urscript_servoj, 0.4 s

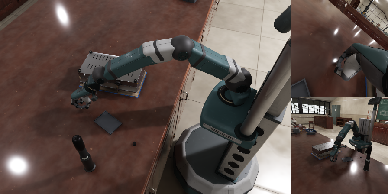R joints -35 49 69 24 15, 650 435 12, -6 15 -99, 92 39 0, 0, tips 18 39 106, 19 52 108, 6 44 66. Torso joints 428. Base. Camera 13 847 944, 34 -53 -78, -84 -53 -1
servoj([-0.6036, 0.8498, 1.2049, 0.4226, 0.2614])
rq_move(255)
set_thumb([0.018, 0.039, 0.106])
set_index([0.019, 0.052, 0.108])
set_middle([0.006, 0.044, 0.066])
set_torso([0.428])
set_base([0.000, 0.000, 0.0000])

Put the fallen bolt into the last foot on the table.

servoj([-0.5961, 0.8199, 1.3053, 0.2821, 0.5258])
set_thumb([0.018, 0.040, 0.105])
set_index([0.019, 0.049, 0.106])
set_middle([0.006, 0.044, 0.067])
set_base([0.000, 0.000, -0.0004])
